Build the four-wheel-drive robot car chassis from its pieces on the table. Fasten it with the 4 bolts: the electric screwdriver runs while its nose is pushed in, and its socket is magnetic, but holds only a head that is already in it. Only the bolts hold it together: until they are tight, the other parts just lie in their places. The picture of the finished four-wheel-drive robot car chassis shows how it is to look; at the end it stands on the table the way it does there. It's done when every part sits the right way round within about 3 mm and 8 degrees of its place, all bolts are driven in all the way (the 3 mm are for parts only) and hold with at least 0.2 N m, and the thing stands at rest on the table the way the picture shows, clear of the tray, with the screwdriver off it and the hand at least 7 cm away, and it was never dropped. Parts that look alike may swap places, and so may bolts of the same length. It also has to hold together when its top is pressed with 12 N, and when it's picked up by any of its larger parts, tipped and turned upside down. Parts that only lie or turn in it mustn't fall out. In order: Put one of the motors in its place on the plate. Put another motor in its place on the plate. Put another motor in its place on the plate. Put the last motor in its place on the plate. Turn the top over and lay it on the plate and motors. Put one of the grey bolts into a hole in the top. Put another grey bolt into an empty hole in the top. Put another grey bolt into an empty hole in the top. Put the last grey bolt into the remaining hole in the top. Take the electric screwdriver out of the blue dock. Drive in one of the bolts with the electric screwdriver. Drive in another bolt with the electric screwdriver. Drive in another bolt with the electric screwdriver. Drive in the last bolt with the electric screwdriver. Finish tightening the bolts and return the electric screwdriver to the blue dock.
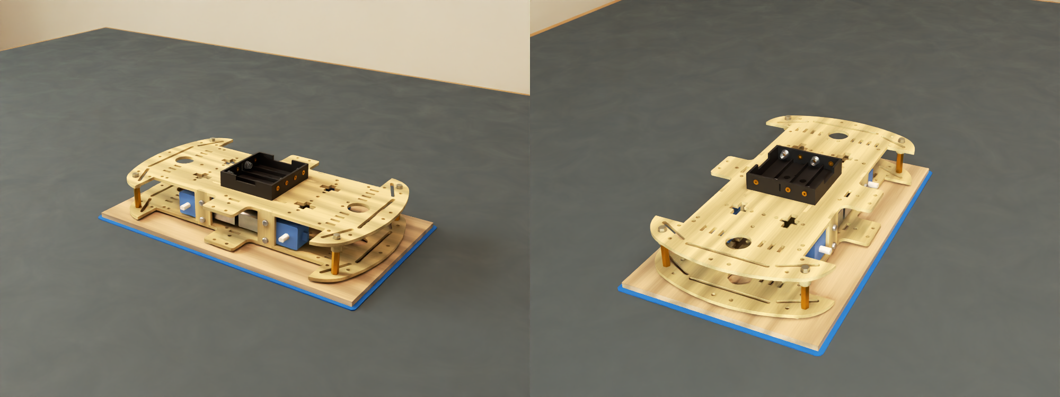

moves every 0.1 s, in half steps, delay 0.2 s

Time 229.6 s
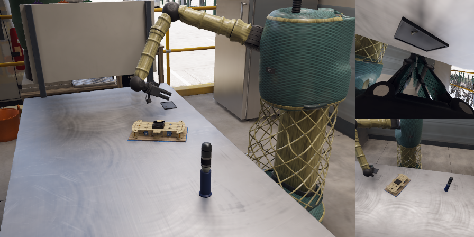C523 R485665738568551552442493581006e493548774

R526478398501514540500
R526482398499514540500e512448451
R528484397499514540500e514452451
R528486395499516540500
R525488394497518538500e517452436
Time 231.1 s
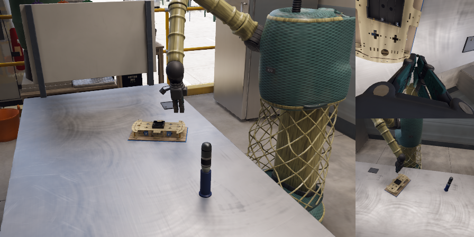C523 R503655655505596528515472595006e511508718

R518510402482522530500
R517516408480520528500
R514522423484516523500
R509528443487510517500e554508419
R503532466493506509500
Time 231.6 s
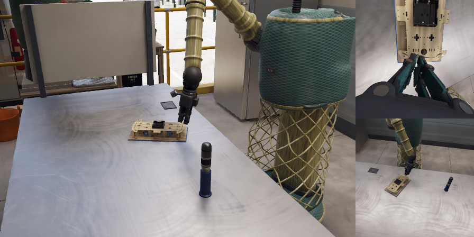C523 R509659629482597514538494592006e531501687

R497532488
R498522498
R500508500
hold
hold
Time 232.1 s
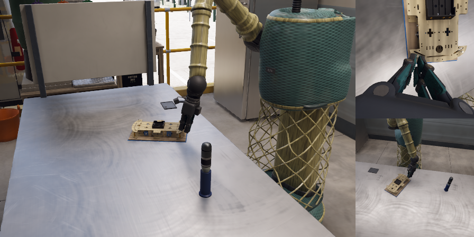C523 R509666623477597511542500591006e537505674

hold
hold
hold
hold
hold
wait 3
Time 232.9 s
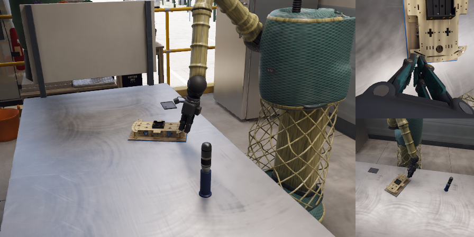C523 R509665623477597511542500591006e538505674

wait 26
R500502500
R500504500
R502506500
R502506500
R500504500
R500504500
hold
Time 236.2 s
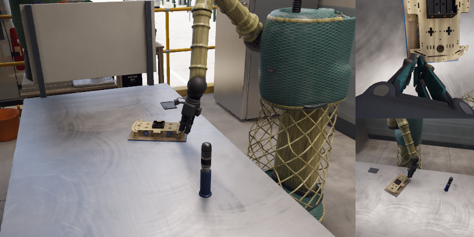C523 R509667623477597511542500591006e538506673

R500504500
hold
R500504500
hold
R500502500
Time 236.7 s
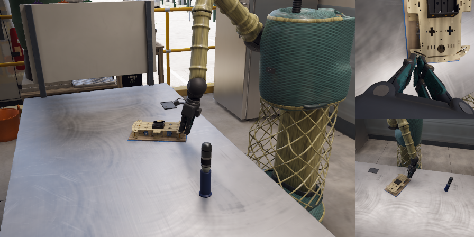C523 R509668623477597511542500591006e538506672

hold
hold
hold
hold
hold
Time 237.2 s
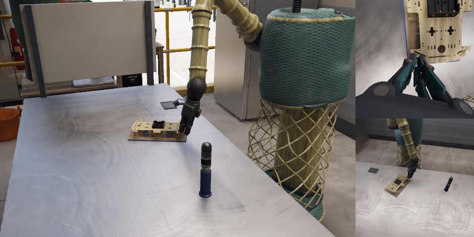C523 R509668623477597511542500591006e538507672

hold
hold
hold
hold
hold
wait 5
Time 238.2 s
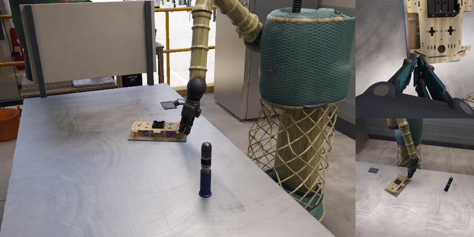C523 R509668623477597511542500591006e538507672

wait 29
R500502500
hold
R502502500498500500514
R502500500498500500508
hold
hold
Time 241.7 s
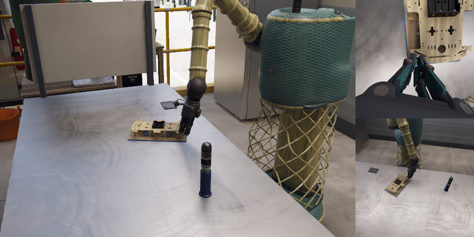C523 R509669623477597511542500591009e538507672

hold
R500486500
R500466500
R496452520502500498500e486470549
R490450549505500494500
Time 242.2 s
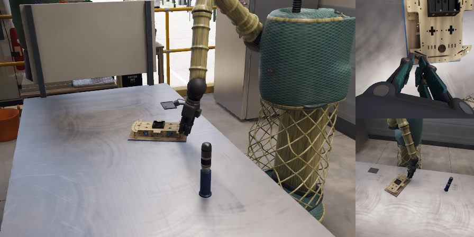C523 R509668623477597510542500591014e538506672

R484462576505500490500
R483476592505502490500e461478587
R484486600507502487500
R478490602505500486500
R474494604503500486500e451500610
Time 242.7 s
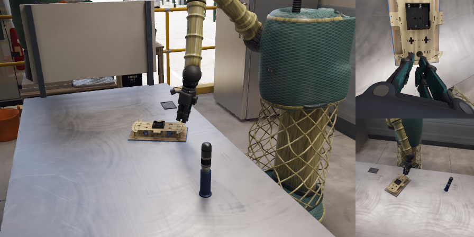C523 R506657638482598513542495591014e531498691

R478496604501502484500
R478496602501502484500e454510622
R474498600499500484522
R476504602497500484500e462520629
R478506600495500484500
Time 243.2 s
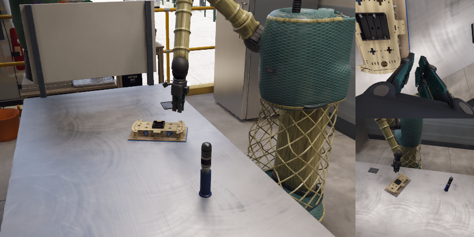C523 R501655665496599515542488590014e519498721

R478506598493500485500e475532636
R482510594493500485500
R484512596491500485500e487544641
R480510598489500485500
R480512600487500487500e508552648
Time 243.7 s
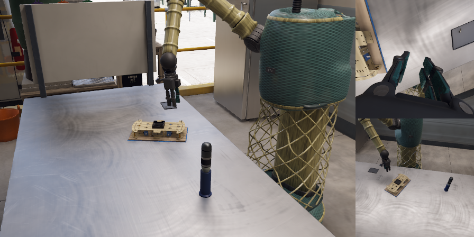C523 R495657692511599509539488591036e512505758

R482514598487500489500
R485518591487500489500e523560633
R485522586487500491500
R486528569489500493500
R488534551492500495500e509548559
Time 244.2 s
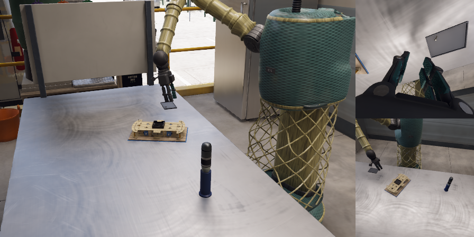C523 R490661719523597496538495592036e515520798

R492534527
R499530510
R502518500e494512497
R502506498
hold
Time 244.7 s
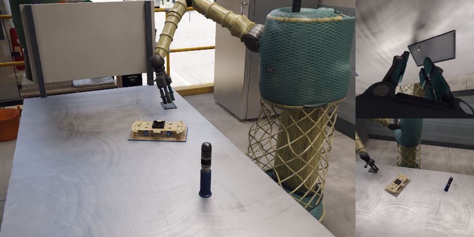C523 R487669731527596489538500593036e516531812

hold
hold
hold
hold
hold
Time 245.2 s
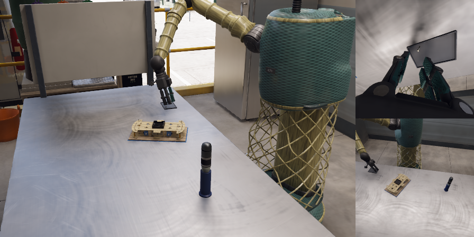C523 R487670731527596489538500592036e516532812

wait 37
R500500500500500502477
R500502500503500508500
R502504500505500512500
R502506500503500510500
R502508500502500506500
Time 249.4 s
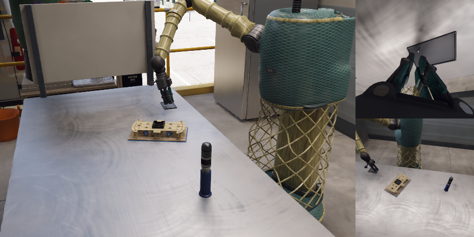C523 R487671731525596490538500592012e516531811

R502514502503502508500
R502518500503502510500
R502518498
R500514498
R500512500500500502500
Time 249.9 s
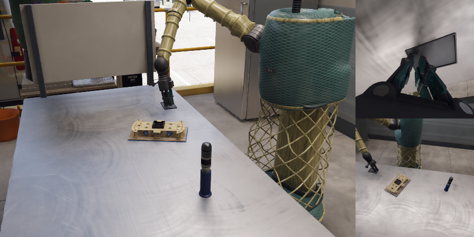C523 R487674731516598493539500592013e515526804

R500510502
R500506500
R498506500
hold
R498506500500500500493
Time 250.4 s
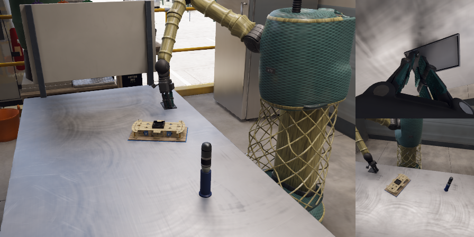C523 R487677731515599493539501592013e513526802

R498506500500500500493
R498506500500500500488
hold
hold
hold
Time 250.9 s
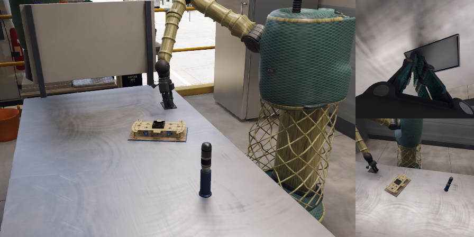C523 R487677731515599494539500592006e513526801

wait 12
R500502500
R498484500e509500517
R496460494500500498500
R488446471503506492500
R477444442509514485500
R465458419510520479500e463504435
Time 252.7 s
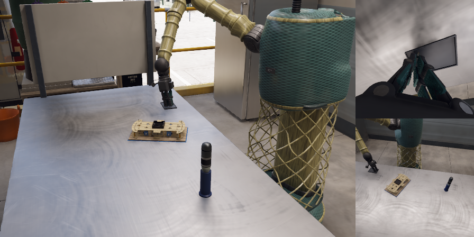C523 R486673731515599493539500592006e515525804

R458468405508522475500
R456476405502522472500e450538434
R456478403498522470500
R458480403491522469500e458556451
R460482399485522469500
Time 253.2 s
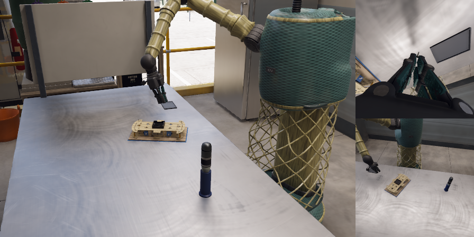C523 R477662710533594496552485584006e506526787

R458486399481520469500
R456488399475520468500e461576461
R457490395469520468500
R461492397465520469500
R464494399461518469500e471598470
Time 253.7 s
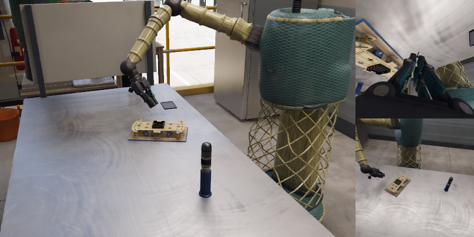C523 R466658683557579477561478576006e495542772

R462496399457518469500
R458494397453520470500
R457490395449520470500
R460494399448520472500
R462502409450520476500
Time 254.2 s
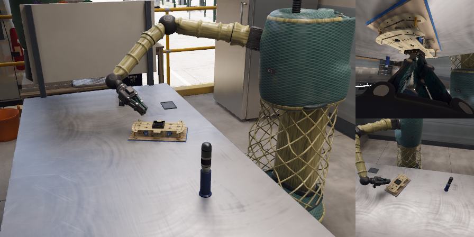C523 R455655655570546445567485573006e487567761

R472518430459518483500
R482530451469514488500
R490534475483508493500
R497534492
R500522500
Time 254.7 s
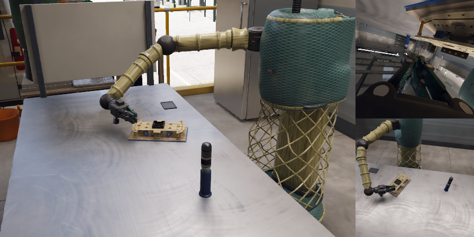C523 R446658634566506425575499566006e485594747

hold
hold
hold
hold
hold
hold
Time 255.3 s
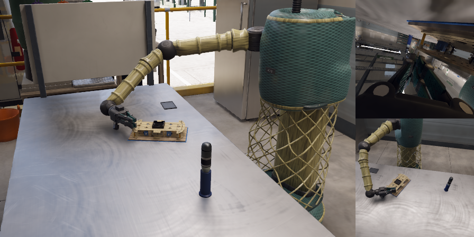C523 R445662633565504424576500565006e486598745

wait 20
R502502498
hold
R502504500500502502500
hold
R502502500
R500502500
R500504500502500500500
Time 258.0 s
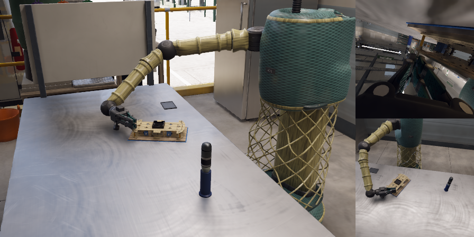C523 R446663633564505423577501564006e486598745

hold
R502502500
R502504500
R502506500
hold
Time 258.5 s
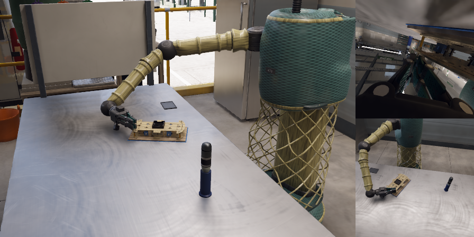C523 R445664633564505423577500564006e486598745

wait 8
R504506498
R504506496e502508502
R504508498
hold
R502500502
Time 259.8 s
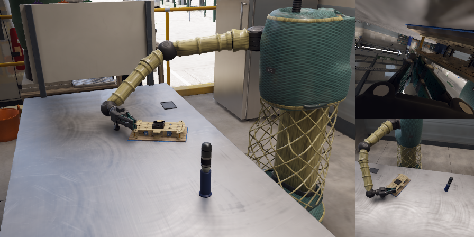C523 R446664633564505423577500564006e486599745

hold
R500498502
R498500502
R496500500
hold
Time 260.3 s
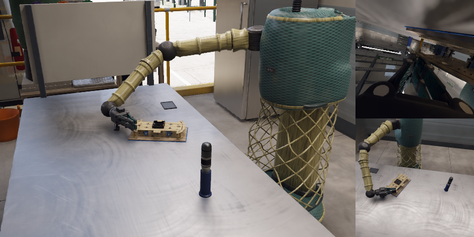C523 R446665633564505423577500564006e486600746

R498498498
R500498498
hold
R502500498
hold
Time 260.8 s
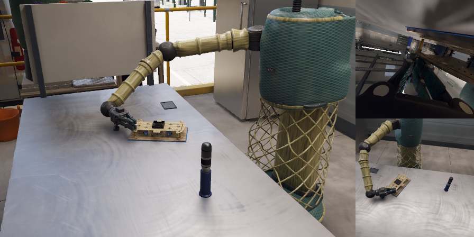C523 R445665633564505424577500564006e486600745

hold
R502498502
R500498502
hold
hold
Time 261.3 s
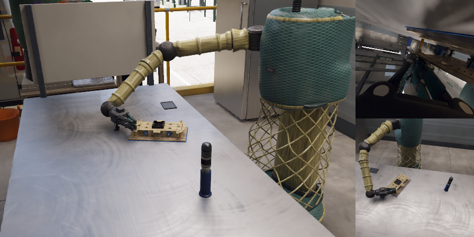C523 R445665633564505423577500564006e486600745

hold
hold
hold
hold
hold
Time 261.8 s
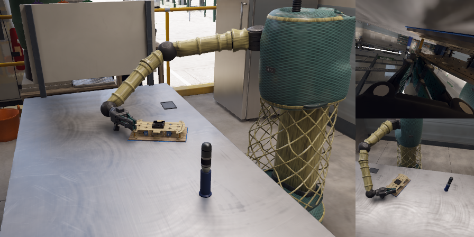C523 R445665633564505423577500564006e486600745

hold
hold
hold
hold
hold
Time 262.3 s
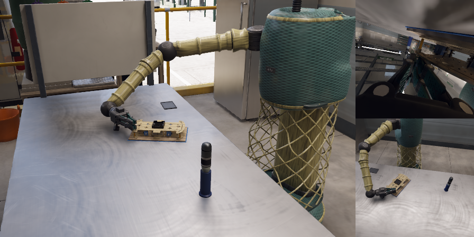C523 R445665633564505423577500564006e486600745

hold
hold
hold
hold
hold
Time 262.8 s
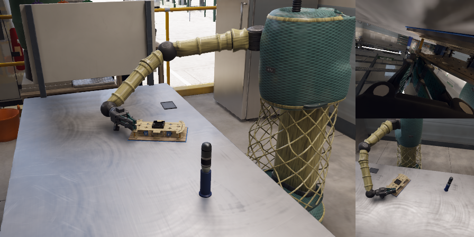C523 R445665633564505423577500564006e486600745

hold
hold
hold
hold
hold
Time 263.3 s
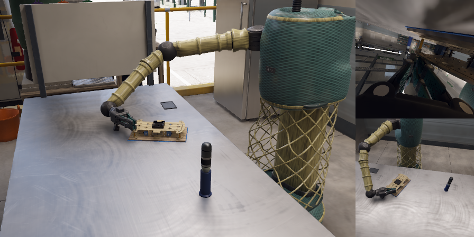C523 R445665633564505423577500564006e486600745

hold
hold
hold
hold
hold
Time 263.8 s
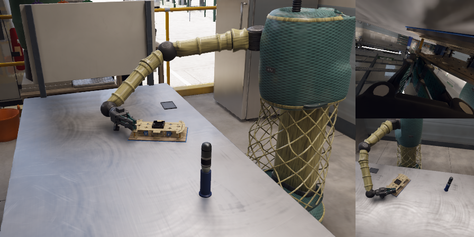C523 R445665633564505423577500564006e486600745

hold
hold
hold
hold
hold
hold
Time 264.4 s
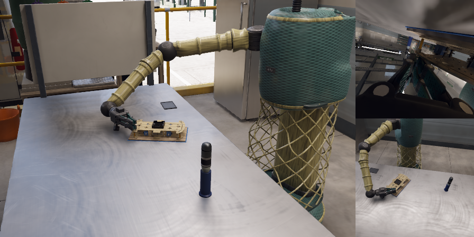C523 R445665633564505423577500564006e486600745

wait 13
R500500500
hold
hold
R500500500500500500514
R500500500500500500508
hold
hold
hold
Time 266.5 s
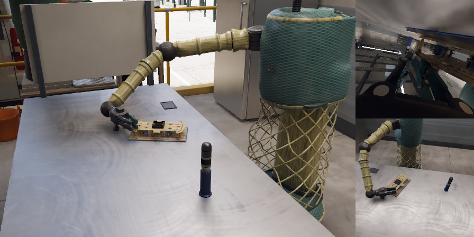C523 R445665633564505423577500564020e486600745

hold
hold
hold
R502494498
R502476498
